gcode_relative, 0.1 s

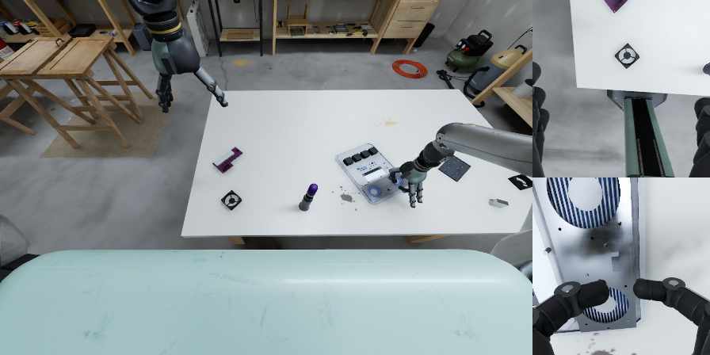R 486 -588 61, -4 -1 -100, -91 -41 5, 18, tips 0 -19 129, 23 99 132, 0 17 130, -23 103 129. L 527 186 467, 0 0 -100, 0 -100 0, 126, tips 0 76 145, 23 -74 147, 0 -74 147, -23 -74 147. Base. Head 0 60. Camera 122 -2 773, 50 0 -87, 0 -100 0

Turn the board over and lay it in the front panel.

G4 P0
